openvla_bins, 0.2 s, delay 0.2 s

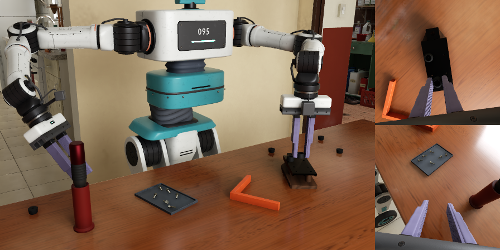R -276 128 988, 57 81 14, -16 28 -95, 44. L 325 79 1085, 0 96 29, 100 2 -7, 22. Base. Camera 480, 0 -96 -29

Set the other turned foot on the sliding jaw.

104 137 116 127 137 125 87 128 128 128 128 128 128 32 128 128 128
